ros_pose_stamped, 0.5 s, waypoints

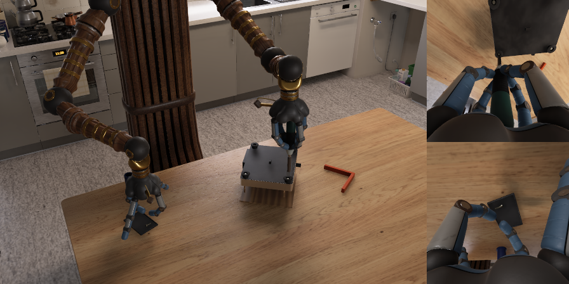R 649 -332 817, -1 0 -100, -76 -65 0, 16, tips 0 -18 163, 146 0 158, 0 18 163, -146 0 158. L 806 165 1051, 1 3 -100, -100 2 -1, 22, tips 0 21 177, 13 -9 176, -13 -21 177, -26 12 177. Base. Camera 1850 -609 1832, -78 36 -51, 44 90 -4
right_pose: {position: {x: 0.6489, y: -0.3319, z: 0.8167}, orientation: {x: -0.909, y: 0.418, z: 0.004, w: 0.000}}
right_gripper: {position: 0.0161}
right_thumb: {thumb_x: 0.0000, thumb_y: -0.0178, thumb_z: 0.1629}
right_index: {index_x: 0.1459, index_y: -0.0002, index_z: 0.1577}
right_middle: {middle_x: -0.0001, middle_y: 0.0178, middle_z: 0.1629}
right_ring: {ring_x: -0.1460, ring_y: 0.0001, ring_z: 0.1576}
left_pose: {position: {x: 0.8061, y: 0.1653, z: 1.0506}, orientation: {x: -0.700, y: 0.714, z: 0.008, w: 0.014}}
left_gripper: {position: 0.0223}
left_thumb: {thumb_x: 0.0000, thumb_y: 0.0206, thumb_z: 0.1773}
left_index: {index_x: 0.0133, index_y: -0.0086, index_z: 0.1760}
left_middle: {middle_x: -0.0127, middle_y: -0.0213, middle_z: 0.1771}
left_ring: {ring_x: -0.0263, ring_y: 0.0120, ring_z: 0.1765}
base: {forward: 0.0000, left: 0.0000, turn_left: 0.000}

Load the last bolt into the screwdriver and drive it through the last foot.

right_pose: {position: {x: 0.6493, y: -0.3306, z: 0.8044}, orientation: {x: -0.921, y: 0.388, z: -0.002, w: 0.019}}
right_gripper: {position: 0.0180}
right_thumb: {thumb_x: 0.0000, thumb_y: -0.0188, thumb_z: 0.1629}
right_index: {index_x: 0.1459, index_y: -0.0002, index_z: 0.1578}
right_middle: {middle_x: -0.0001, middle_y: 0.0188, middle_z: 0.1629}
right_ring: {ring_x: -0.1462, ring_y: 0.0001, ring_z: 0.1579}
left_pose: {position: {x: 0.8060, y: 0.1652, z: 1.0516}, orientation: {x: -0.700, y: 0.713, z: 0.009, w: 0.014}}
left_gripper: {position: 0.0074}
left_thumb: {thumb_x: 0.0010, thumb_y: -0.0010, thumb_z: 0.1641}
left_index: {index_x: -0.0147, index_y: -0.0016, index_z: 0.1550}
left_middle: {middle_x: -0.0038, middle_y: 0.0137, middle_z: 0.1531}
left_ring: {ring_x: 0.0057, ring_y: 0.0019, ring_z: 0.1575}
base: {forward: 0.0001, left: -0.0001, turn_left: 0.000}
